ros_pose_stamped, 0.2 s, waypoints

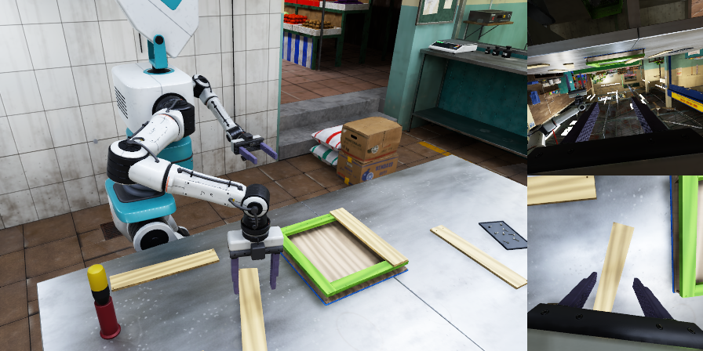R 84 -652 829, 0 1 -100, 95 -31 0, 84. L 390 -164 918, 0 -100 1, 100 0 0, 76. Base. Camera -276 -1310 1555, 44 76 -47, 87 -49 2
right_pose: {position: {x: 0.0841, y: -0.6516, z: 0.8291}, orientation: {x: -0.810, y: -0.586, z: -0.001, w: 0.004}}
right_gripper: {position: 0.0843}
left_pose: {position: {x: 0.3900, y: -0.1637, z: 0.9184}, orientation: {x: 0.500, y: 0.496, z: -0.502, w: 0.502}}
left_gripper: {position: 0.0765}
base: {forward: 0.0000, left: 0.0000, turn_left: 0.000}

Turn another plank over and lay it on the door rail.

right_pose: {position: {x: 0.0687, y: -0.6676, z: 0.8171}, orientation: {x: -0.835, y: -0.550, z: -0.002, w: -0.001}}
left_pose: {position: {x: 0.3898, y: -0.1638, z: 0.9185}, orientation: {x: 0.500, y: 0.496, z: -0.502, w: 0.502}}
base: {forward: 0.0002, left: 0.0000, turn_left: 0.000}
